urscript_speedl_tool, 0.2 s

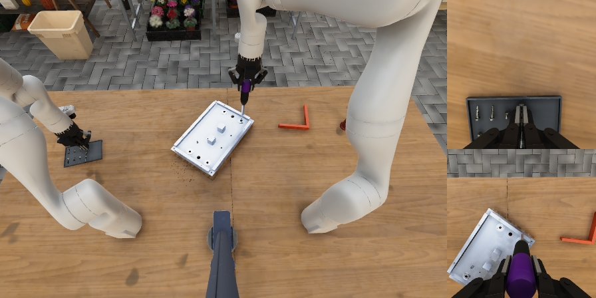R 82 584 591, -1 100 0, 100 1 2, 31. L -579 780 456, 0 100 0, 97 0 24, 2. Camera 808, 0 87 49, 100 0 0

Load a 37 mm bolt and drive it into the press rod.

speedl(in_tool([-0.004, -0.001, -0.009, 0.00, 0.00, 0.00]), a=5) # right
rq_move(254) # right
speedl(in_tool([0.003, -0.001, -0.029, 0.00, 0.00, 0.00]), a=5) # left
rq_move(255) # left
